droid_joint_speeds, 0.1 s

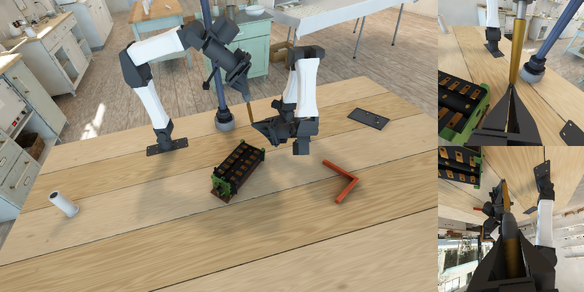R joints 71 -4 81 56 89 0, 181 53 284, 23 70 -68, -95 32 1, 30. L joints 18 19 124 80 27 41, 194 85 127, -56 -76 -33, -79 61 -6, 3. Camera 820 -148 682, -70 9 -70, 23 97 -11

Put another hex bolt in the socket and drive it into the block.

[0.00, 0.35, -0.50, 0.36, 0.00, 0.00, 0.67, 0.00, 0.01, -0.01, 0.01, 0.00, -0.01, 1.00]
